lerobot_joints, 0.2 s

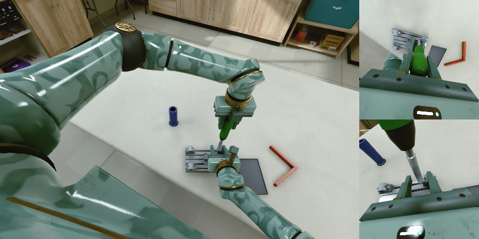R joints 32 3 -79 58 -35 -33 -81, 488 78 61, 77 44 -47, 50 -86 0, 39. L joints 84 18 -102 80 -123 89 68, 487 75 229, 0 0 -100, 50 -86 0, 36. Torso joints 449. Base. Camera 99 38 719, 53 31 -79, 50 -87 0
{"right_j1.pos": 32.5, "right_j2.pos": 3.1, "right_j3.pos": -79.0, "right_j4.pos": 58.3, "right_j5.pos": -34.6, "right_j6.pos": -33.5, "right_j7.pos": -81.0, "right_grip.pos": 35, "left_j1.pos": 84.2, "left_j2.pos": 17.9, "left_j3.pos": -101.9, "left_j4.pos": 80.3, "left_j5.pos": -122.5, "left_j6.pos": 89.1, "left_j7.pos": 68.2, "left_grip.pos": 32, "t1.pos": 448.8, "forward.pos": 0.0, "left.pos": 0.0, "turn_left.pos": 0.0}

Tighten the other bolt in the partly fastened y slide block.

{"right_j1.pos": 32.5, "right_j2.pos": 3.0, "right_j3.pos": -79.0, "right_j4.pos": 58.1, "right_j5.pos": -34.4, "right_j6.pos": -33.3, "right_j7.pos": -81.0, "right_grip.pos": 35, "left_j1.pos": 84.3, "left_j2.pos": 17.9, "left_j3.pos": -101.8, "left_j4.pos": 80.3, "left_j5.pos": -122.5, "left_j6.pos": 89.2, "left_j7.pos": 68.1, "left_grip.pos": 24, "t1.pos": 448.8, "forward.pos": 0.0, "left.pos": -0.1, "turn_left.pos": 0.0}
